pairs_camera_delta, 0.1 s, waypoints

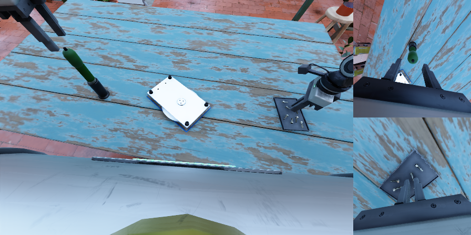R 464 -42 509, 0 44 90, 59 -73 35, 11. L -318 -209 342, 0 44 90, -11 -89 43, 54. Base. Head 4 64. Camera 1230, 0 -44 -90

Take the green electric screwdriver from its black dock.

R: position x=+2 y=+1 z=+4 rotation rx=+0.1 ry=+0.0 rz=-0.2 | L: position x=+0 y=+0 z=+0 rotation rx=+0.0 ry=+0.0 rz=-0.2 | base forward=+0 left=+0 turn_left=+0.0
